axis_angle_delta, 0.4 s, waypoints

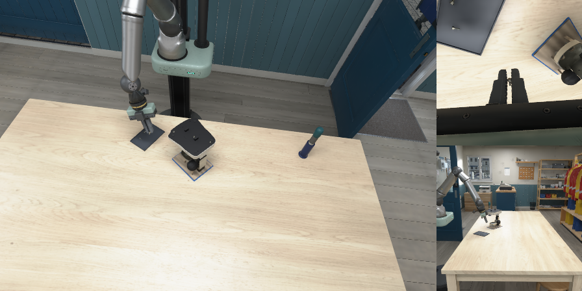R 547 -18 889, 27 27 -93, -8 96 26, 6. Base. Camera 1221 251 1788, -57 4 -82, -7 99 9

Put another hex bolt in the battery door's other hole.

position: 0.5 3.2 5.0; rotation: 0.58 0.04 -0.81 33.4; gripper: 0.0
base: 0.0 0.0 0.0
